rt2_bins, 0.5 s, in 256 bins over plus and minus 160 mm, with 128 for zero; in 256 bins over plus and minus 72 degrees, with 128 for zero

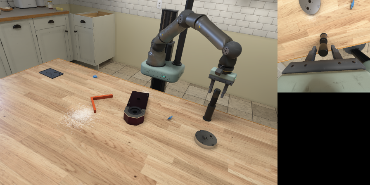R 464 499 172, 0 1 -100, -18 -98 -1, 51. Base. Camera 1334 464 617, -77 -35 -53, -46 88 8

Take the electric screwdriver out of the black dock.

0 127 129 103 128 128 128 138 128 128 128
